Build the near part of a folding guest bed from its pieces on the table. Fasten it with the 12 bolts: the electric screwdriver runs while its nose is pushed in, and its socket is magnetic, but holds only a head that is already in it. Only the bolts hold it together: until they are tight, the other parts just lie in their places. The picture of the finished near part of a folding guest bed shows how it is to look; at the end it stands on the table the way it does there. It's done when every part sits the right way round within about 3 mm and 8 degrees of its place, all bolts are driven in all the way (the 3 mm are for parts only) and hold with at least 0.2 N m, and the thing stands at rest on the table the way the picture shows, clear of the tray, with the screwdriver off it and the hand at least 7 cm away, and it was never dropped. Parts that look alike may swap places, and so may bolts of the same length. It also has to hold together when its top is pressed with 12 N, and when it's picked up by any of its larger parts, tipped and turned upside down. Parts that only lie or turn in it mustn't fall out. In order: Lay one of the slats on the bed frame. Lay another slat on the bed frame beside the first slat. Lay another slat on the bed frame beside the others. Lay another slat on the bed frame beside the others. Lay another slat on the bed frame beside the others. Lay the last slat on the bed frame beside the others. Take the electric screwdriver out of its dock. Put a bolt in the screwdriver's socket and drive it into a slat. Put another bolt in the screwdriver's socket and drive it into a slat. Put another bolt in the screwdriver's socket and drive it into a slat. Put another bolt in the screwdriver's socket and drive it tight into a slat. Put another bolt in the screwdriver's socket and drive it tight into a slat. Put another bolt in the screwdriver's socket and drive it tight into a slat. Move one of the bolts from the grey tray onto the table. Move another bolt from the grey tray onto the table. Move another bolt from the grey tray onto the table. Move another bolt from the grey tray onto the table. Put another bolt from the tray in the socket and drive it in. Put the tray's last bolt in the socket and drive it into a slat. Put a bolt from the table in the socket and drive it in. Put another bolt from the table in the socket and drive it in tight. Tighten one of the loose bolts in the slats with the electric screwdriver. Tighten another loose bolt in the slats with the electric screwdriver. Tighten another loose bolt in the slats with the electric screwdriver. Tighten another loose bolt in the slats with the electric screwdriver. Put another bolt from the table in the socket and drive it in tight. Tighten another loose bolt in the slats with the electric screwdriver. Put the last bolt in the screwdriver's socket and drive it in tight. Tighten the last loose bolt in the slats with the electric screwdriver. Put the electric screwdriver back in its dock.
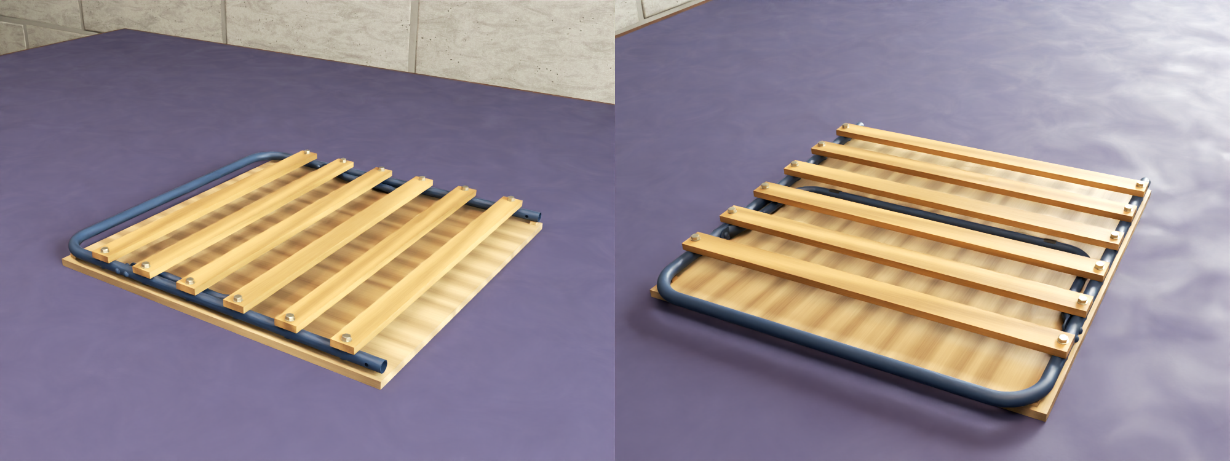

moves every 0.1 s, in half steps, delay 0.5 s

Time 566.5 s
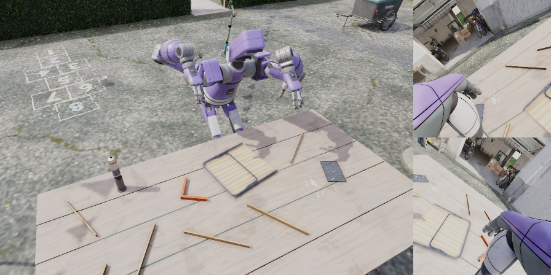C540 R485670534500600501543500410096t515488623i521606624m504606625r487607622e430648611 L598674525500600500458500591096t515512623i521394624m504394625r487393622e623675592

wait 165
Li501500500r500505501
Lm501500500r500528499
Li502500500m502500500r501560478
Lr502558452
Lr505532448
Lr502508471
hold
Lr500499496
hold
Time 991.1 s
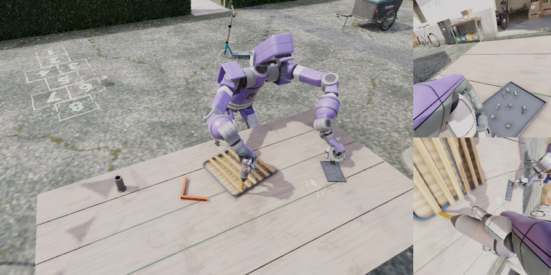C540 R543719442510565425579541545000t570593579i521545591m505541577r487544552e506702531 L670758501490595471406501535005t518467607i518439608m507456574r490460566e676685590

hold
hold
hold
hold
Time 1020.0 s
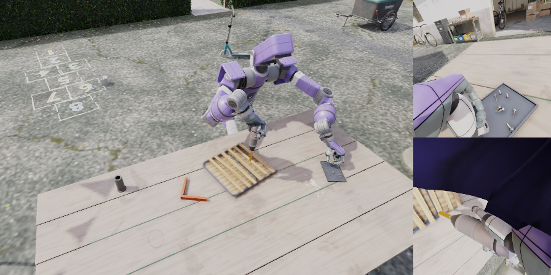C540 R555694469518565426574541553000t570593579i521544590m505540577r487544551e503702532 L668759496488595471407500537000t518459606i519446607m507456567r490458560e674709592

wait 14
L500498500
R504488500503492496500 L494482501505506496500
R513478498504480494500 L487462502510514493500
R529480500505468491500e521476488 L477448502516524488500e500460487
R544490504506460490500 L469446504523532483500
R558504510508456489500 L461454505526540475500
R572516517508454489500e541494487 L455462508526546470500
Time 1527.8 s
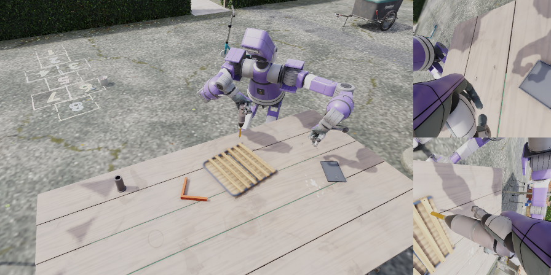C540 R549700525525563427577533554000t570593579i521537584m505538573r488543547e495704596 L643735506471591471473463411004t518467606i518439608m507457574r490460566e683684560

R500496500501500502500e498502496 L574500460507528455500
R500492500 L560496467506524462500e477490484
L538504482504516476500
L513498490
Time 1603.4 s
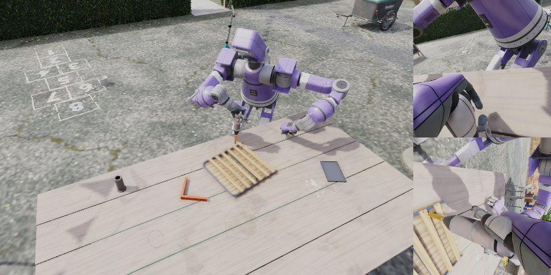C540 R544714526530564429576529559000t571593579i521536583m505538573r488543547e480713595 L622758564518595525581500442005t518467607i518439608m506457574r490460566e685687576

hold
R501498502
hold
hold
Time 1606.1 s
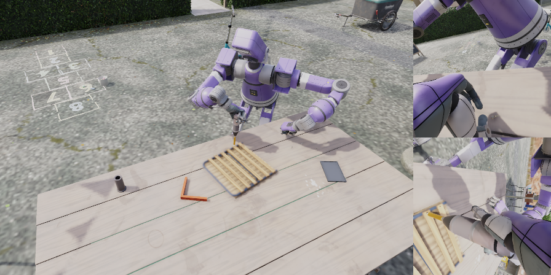C540 R542716526530564429576529559000t571593579i521536583m505538573r488543547e480714596 L622758564518595525581500442005t518467607i518439608m506457574r490460566e685687576

hold
R500502500
R500498500
hold
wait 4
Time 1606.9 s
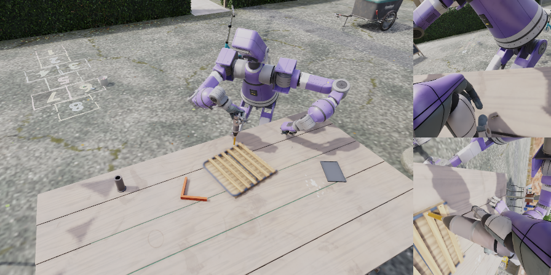C540 R542717526530564430576529559000t571593579i521536583m505538573r488543547e480715596 L622758564518595525581500442005t518467607i518439608m506457574r490460566e685687576

hold
hold
hold
R500500500
hold
R501502502
R500498500
R498498501
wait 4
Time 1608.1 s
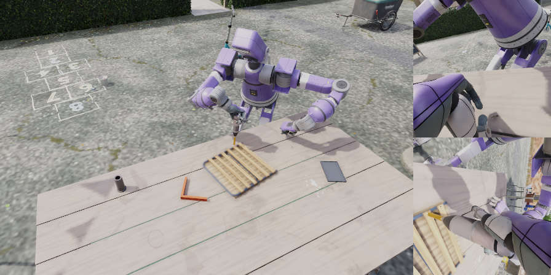C540 R542717526530564430576529559000t571593579i521536583m505538573r488543547e480715596 L622758564518595525581500442005t518467607i518439608m506457574r490460566e685687576

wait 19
R500496500
R500494500
R500496500500498500500
hold
hold
R501498502
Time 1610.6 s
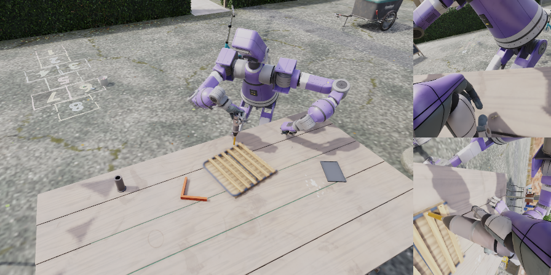C540 R542717526530564430576529559000t571593579i521536583m505538573r488543547e480715596 L622758564518595525581500442005t518467607i518439608m506457574r490460566e685687576

R501500502
hold
R500500500
R500500500
hold
R501502502
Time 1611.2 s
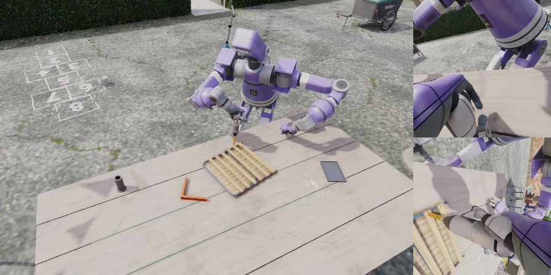C540 R542716526531564429575529559000t571593579i521536583m505538573r488543547e480715596 L622758564518595525581500442005t518467607i518439608m506457574r490460566e685687576

hold
R500498500
R500500500
hold
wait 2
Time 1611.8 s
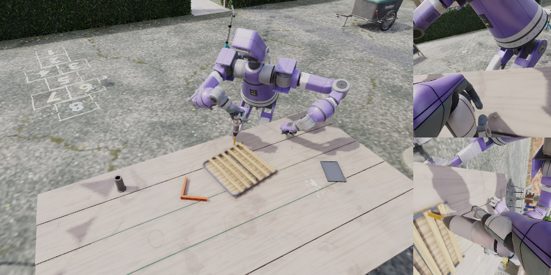C540 R543717526531564430575529559000t571593579i521536583m505538573r488543547e480715596 L622758564518595525581500442005t518467607i518439608m506457574r490460566e685687576

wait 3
R501502502
hold
R500504500
hold
R500498500
hold
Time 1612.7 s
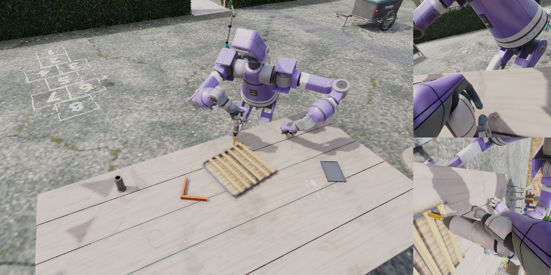C540 R543717526531564430575529559000t571593579i521536583m505538573r488543547e480715596 L622758564518595525581500442005t518467607i518439608m506457574r490460566e685687576

hold
Rm500501493
hold
hold
hold
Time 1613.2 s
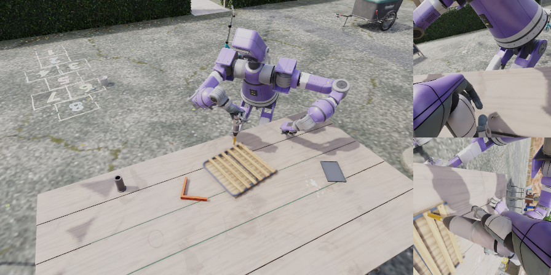C540 R543717526531564430575529559000t571593579i521536583m505538573r488543547e480715596 L622758564518595525581500442005t518467607i518439608m506457574r490460566e685687576

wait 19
R500498500
R500496500
hold
R503496501
hold
hold
R500500500
hold
R500502500
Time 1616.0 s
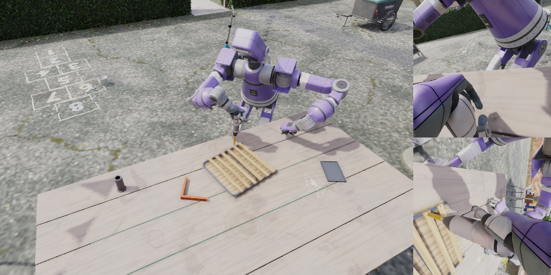C540 R543716526531564430575529559000t571593579i521536583m504538572r488543547e480715596 L622758564518595525581500442005t518467607i518439608m506457574r490460566e685687576

hold
R500498500
R500498500
hold
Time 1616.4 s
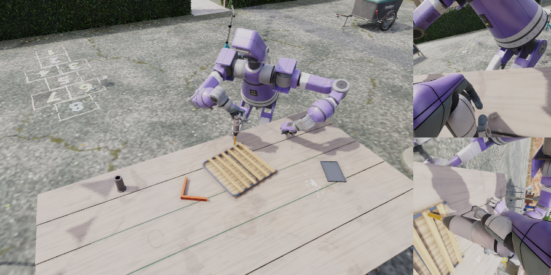C540 R543717526531564429575529559000t571593579i521536583m504538572r488543547e480715596 L622758564518595525581500442005t518467607i518439608m506457574r490460566e685687576

hold
hold
hold
hold
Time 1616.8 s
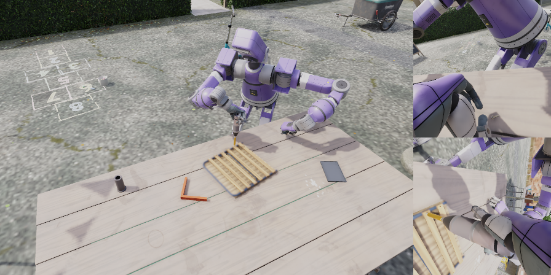C540 R543717526531564430575529559000t571593579i521536583m504538572r488543547e480715596 L622758564518595525581500442005t518467607i518439608m506457574r490460566e685687576

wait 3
R498500501
R498502501
hold
R500498500
hold
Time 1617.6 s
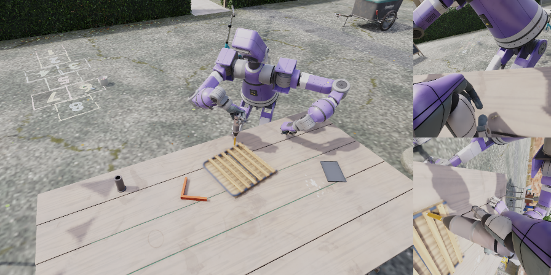C540 R543717526531564430575529559000t571593579i521536583m504538572r488543547e480715596 L622758564518595525581500442005t518467607i518439608m506457574r490460566e685687576

hold
hold
hold
hold
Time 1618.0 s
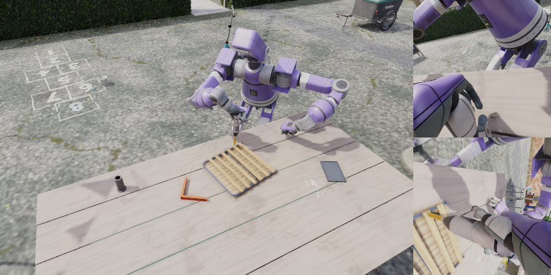C540 R543717526531564430575529559000t571593579i521536583m504538572r488543547e480715596 L622758564518595525581500442005t518467607i518439608m506457574r490460566e685687576

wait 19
R501496502
hold
hold
R498496501
hold
R498498501
R501500502
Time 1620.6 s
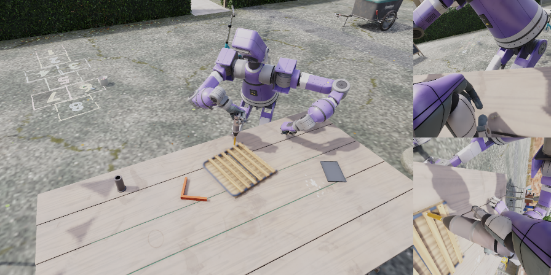C540 R543716526531564430575529559000t571593579i521536583m504538572r488543547e480715596 L622758564518595525581500442005t518467607i518439608m506457574r490460566e685687576

R501500502
R501500502
R498500501
R498502501
hold
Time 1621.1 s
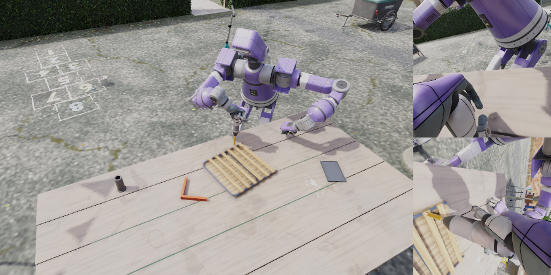C540 R543716526531564429575529559000t571593579i521536583m504538572r488543547e480715596 L622758564518595525581500442005t518467607i518439608m506457574r490460566e685687576

R500498500
R500498500
hold
hold
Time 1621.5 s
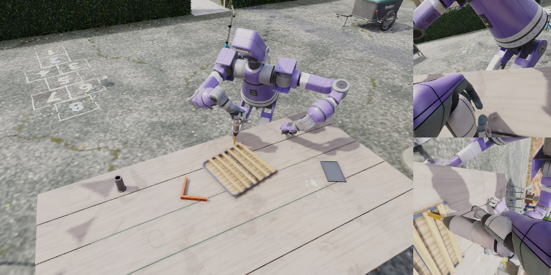C540 R543717526531564429575529559000t571593579i521536583m504538572r488543547e480715596 L622758564518595525581500442005t518467607i518439608m506457574r490460566e685687576

hold
hold
hold
hold
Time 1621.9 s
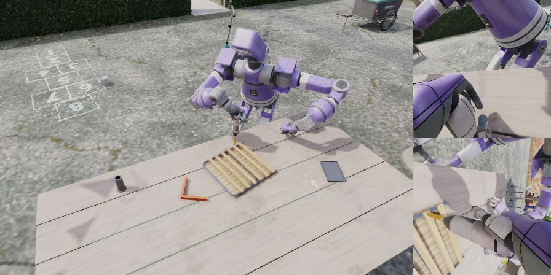C540 R543717526531564430575529559000t571593579i521536583m504538572r488543547e480715596 L622758564518595525581500442005t518467607i518439608m506457574r490460566e685687576

hold
hold
R500500500
R500502500
hold
R500498500
R500498500
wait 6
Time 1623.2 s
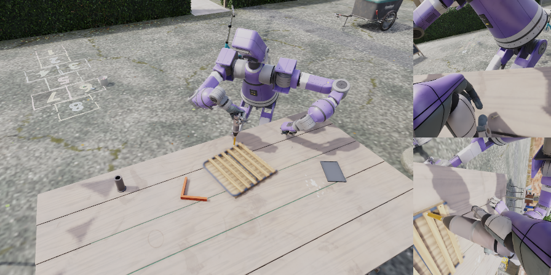C540 R543717526531564430575529559000t571593579i521536583m504538572r488543547e480715596 L622758564518595526581500442005t518467607i518439608m506457574r490460566e685687576

hold
hold
hold
hold
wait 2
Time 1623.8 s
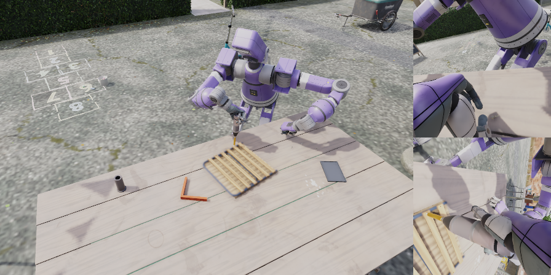C540 R543717526531564429575529559000t571593579i521536583m504538572r488543547e480715596 L622758564518595525581500442005t518467607i518439608m506457574r490460566e685687576

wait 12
R501496502
R501494502
hold
hold
R499498503
hold
R499500503
hold
R500502500
hold
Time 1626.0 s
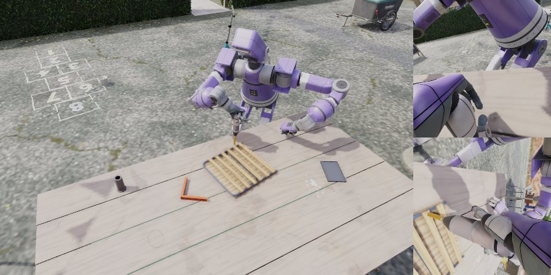C540 R543716526531564429575529559000t571593579i521536583m504538572r488543547e480715596 L622758564518595525581500442005t518467607i518439608m506457574r490460566e685687576

hold
R500500500
hold
hold
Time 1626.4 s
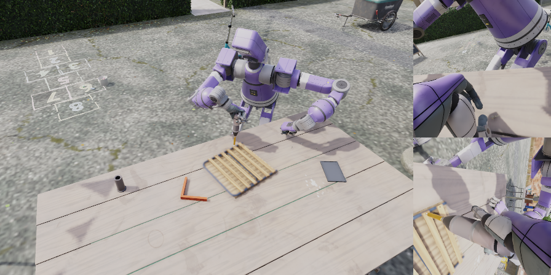C540 R543716526531564429575529559000t571593579i521536583m504538572r488543547e480715596 L622758564518595525581500442005t518467607i518439608m506457574r490460566e685687576

R498500501
hold
R498502501
hold
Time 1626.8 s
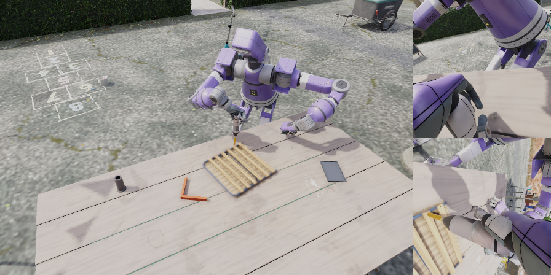C540 R543717526531564429575529559000t571593579i521536583m504538572r488543547e480715596 L622758564518595525581500442005t518467607i518439608m506457574r490460566e685687576

hold
R500500500
hold
R500502500
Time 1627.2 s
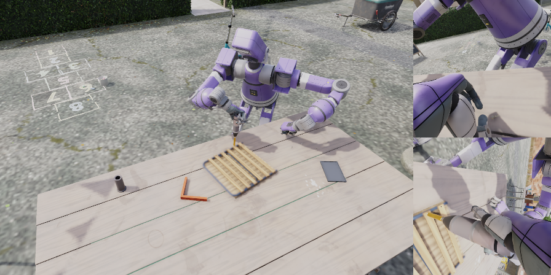C540 R543718526531564429575529559000t571593579i521536583m504538572r488543547e480715597 L622758564518595525581500442005t518467607i518439608m506457574r490460566e685687576

hold
R501502502
hold
R500498500
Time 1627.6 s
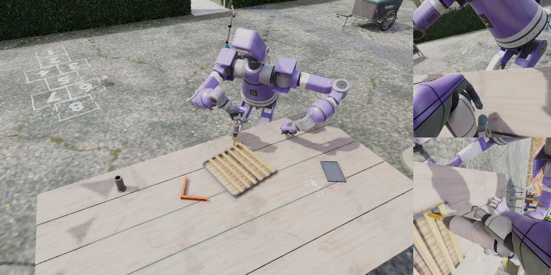C540 R543718526531564429575529559000t571593579i521536583m504538572r488543547e480716597 L622758564518595525581500442005t518467607i518439608m506457574r490460566e685687576

hold
hold
hold
hold
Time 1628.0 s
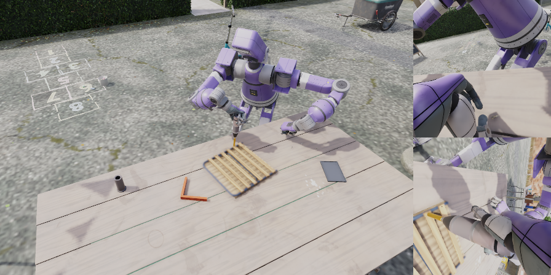C540 R543718526531564430575529559000t571593579i521536583m504538572r488543547e480716597 L622758564518595525581500442005t518467607i518439608m506457574r490460566e685687576

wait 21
R498498501
R498500501
hold
R501502502
hold
R497500504
R496500500
R496500495
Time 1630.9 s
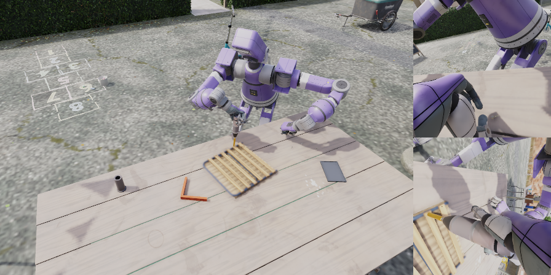C540 R542718526531564429575529559000t571593579i521536583m504538572r488543547e480716597 L622758564518595525581500442005t518467607i518439608m506457574r490460566e685687576

R500500496
R504498498
R505498502
R506498504
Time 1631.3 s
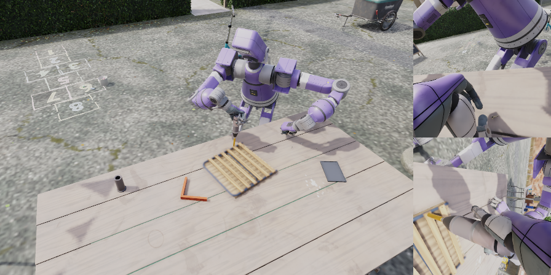C540 R542718526531564430575529559000t571593579i521536583m504538572r488543547e480716597 L622758564518595525581500442005t518467607i518439608m506457574r490460566e685687576

R501498506
R495498504
R493498499
R493500494
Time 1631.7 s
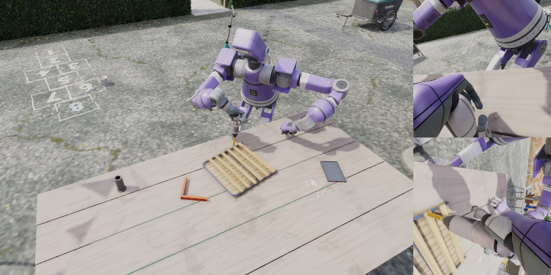C540 R542718526531564430575529559000t571593579i521536583m504538572r488543547e480716596 L622758564518595525581500442005t518467607i518439608m506457574r490460566e685687576

R499500494
R505500497
R508500503
R507500506
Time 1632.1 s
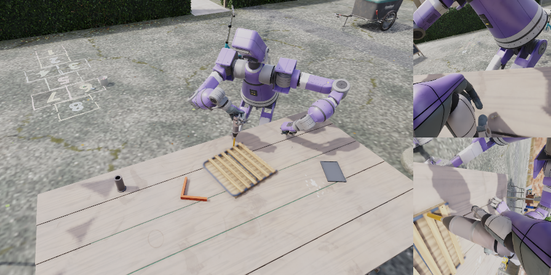C540 R542718526531564429575529559000t571593579i521536583m504538572r488543547e480716597 L622758564518595525581500442005t518467607i518439608m506457574r490460566e685687576

R501500506
R495498504
R493498499
R493500494
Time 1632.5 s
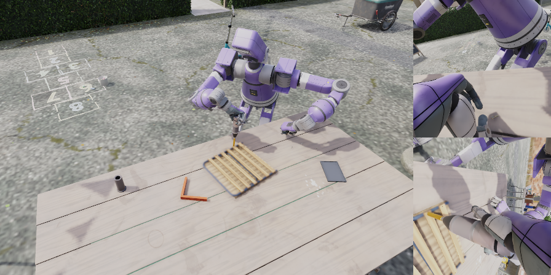C540 R543718526531564430575529559000t571593579i521536583m504538572r488543547e480716596 L622758564518595525581500442005t518467607i518439608m506457574r490460566e685687576

R498500496
R505500497
R506498499
R504498503
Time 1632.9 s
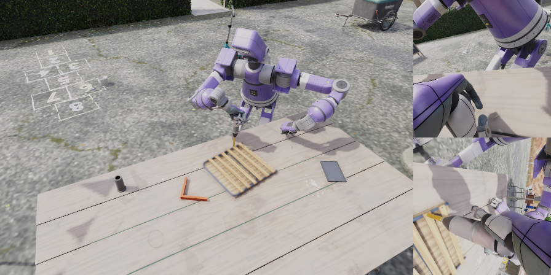C540 R542718526531564430575529559000t571593579i521536583m504538572r488543547e480716597 L622758564518595525581500442005t518467607i518439608m506457574r490460566e685687576

hold
R498500501
hold
R498500501
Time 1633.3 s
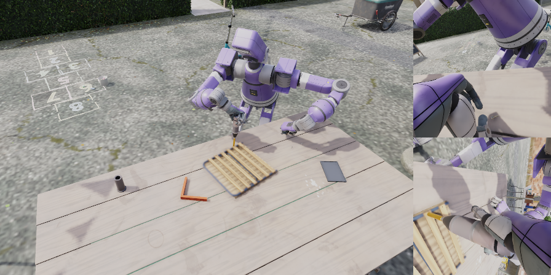C540 R542718526531564430575529559000t571593579i521536583m504538572r488543547e480716596 L622758564518595525581500442005t518467607i518439608m506457574r490460566e685687576

hold
hold
Re526528494
hold
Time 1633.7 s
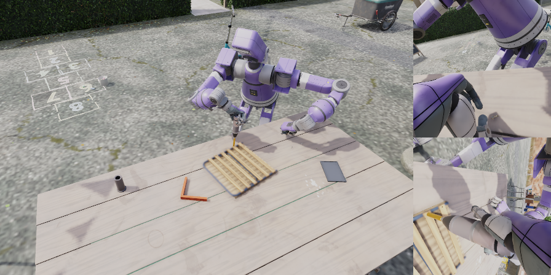C540 R542718526531564430575529559000t571593579i521536583m504538572r488543547e480716597 L622758564518595525581500442005t518467607i518439608m506457574r490460566e685687576

hold
hold
hold
hold
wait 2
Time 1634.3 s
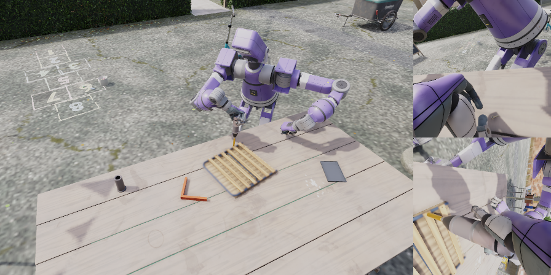C540 R542718526531564430575529559000t571593579i521536583m504538572r488543547e484719596 L622758564518595525581500442005t518467607i518439608m506457574r490460566e685687576

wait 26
R500504500
R500506500
R502508499
R502508499
R500508500
R500508500
hold
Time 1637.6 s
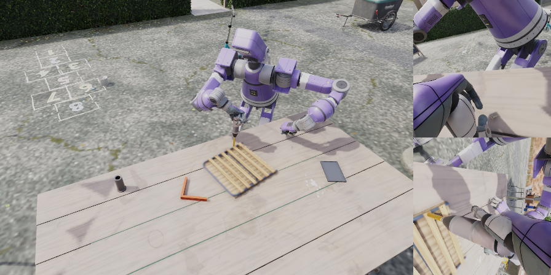C540 R542719526531564430575529559000t571593579i521536583m504538572r488543547e484720596 L622758564518595525581500442005t518467607i518439608m506457574r490460566e685687576

hold
hold
hold
hold
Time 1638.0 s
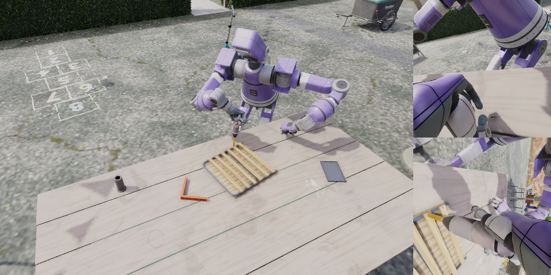C540 R543719526531564430575529559000t571593579i521536583m504538572r488543547e484720596 L622758564518595525581500442005t518467607i518439608m506457574r490460566e685687576

hold
hold
hold
hold
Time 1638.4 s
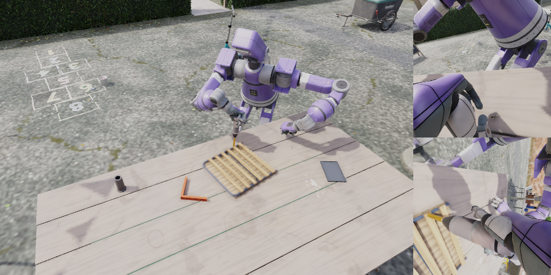C540 R543720526531565430575529559000t571593579i521536583m504538572r488543547e484720596 L622758564518595525581500442005t518467607i518439608m506457574r490460566e685687576

hold
hold
hold
hold
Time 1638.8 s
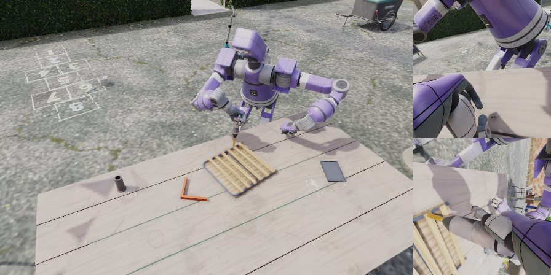C540 R543720526531565430575529559000t571593579i521536583m504538572r488543547e484720596 L622758564518595525581500442005t518467607i518439608m506457574r490460566e685687576

hold
hold
hold
hold
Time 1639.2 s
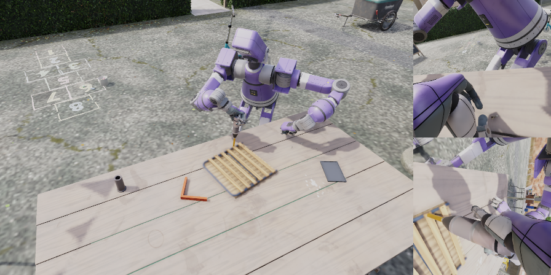C540 R543720526531565430575529560000t571593579i521536583m504538572r488543547e484720596 L622758564518595525581500442005t518467607i518439608m506457574r490460566e685687576

hold
hold
R499502498
R499500498
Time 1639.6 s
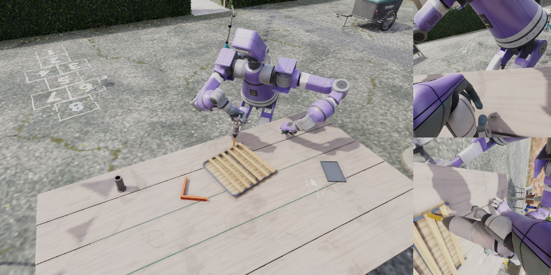C540 R543720526531565430575529560000t571593579i521536583m504538572r488543547e484720596 L622758564518595525581500442005t518467607i518439608m506457574r490460566e685687576

R498498496502502499500
R493498486508502494500
R484502472517500490500
R477506460526500485500
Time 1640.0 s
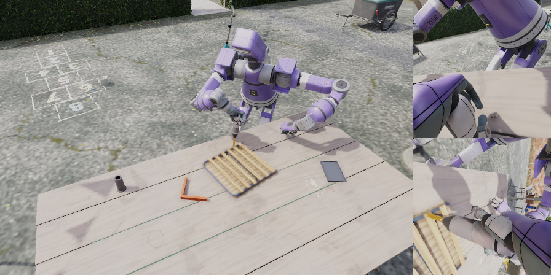C540 R543720526531565430575529559000t571593579i521536583m504538572r488543547e484720596 L622758564518595525581500442005t518467607i518439608m506457574r490460566e685687576

R477510456532500483500e515464471
R475514452533500482500e516454468
R475516457530500484500
R483512468524500486500e523460474
